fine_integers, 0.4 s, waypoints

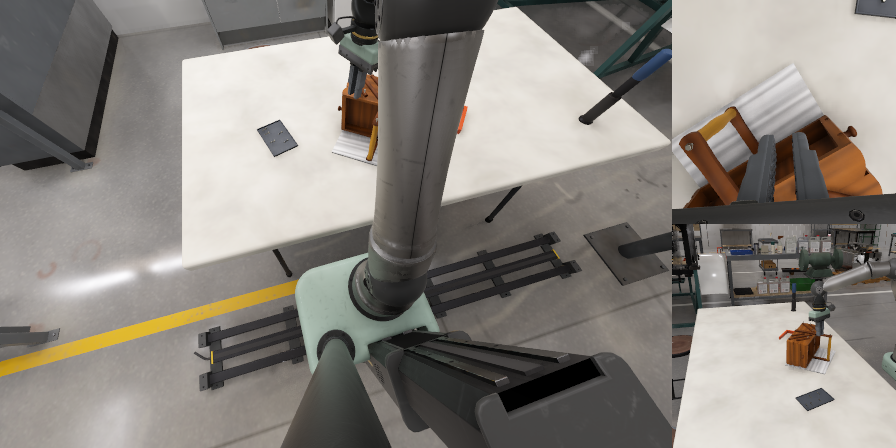R 535 -77 207, -5 12 -99, 89 45 1, 13. Base. Camera -10 134 623, 39 -11 -91, -28 -96 0
53525,-7729,20681,-15912,-25766,-1174,1300,0,0,0

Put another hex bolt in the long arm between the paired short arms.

55141,-3916,19506,-9725,-29966,-118,1300,0,-18,0
